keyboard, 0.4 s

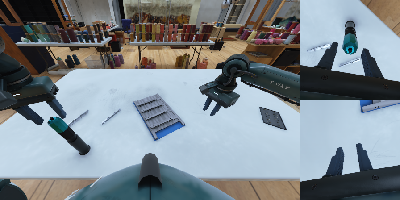R 270 340 307, 0 100 0, -46 0 89, 27. L -308 247 195, 0 100 0, -92 0 -40, 50. Base. Head 0 42. Camera 492, 0 67 74, 100 0 0

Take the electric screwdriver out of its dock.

L> f57 s1 e3
